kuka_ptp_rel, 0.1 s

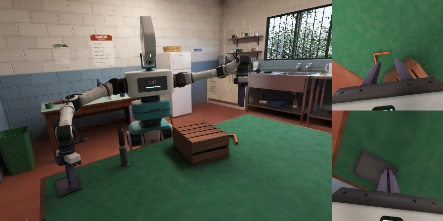R joints 72 59 -84 62 -97 76 -120, 520 -512 16, 3 -5 -100, 83 56 0, 6. L joints 112 68 -95 83 97 -106 -104, 459 460 268, 0 0 -100, 87 -50 0, 53. Torso joints 331. Base. Camera 1371 -314 555, -92 30 -26, 32 95 -5

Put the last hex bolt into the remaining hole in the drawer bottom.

R: PTP_REL {A1 -0.01, A2 -0.15, A3 0.05, A4 -0.67, A5 0.09, A6 -0.03, A7 -0.54}
R: GRIP(0.0)
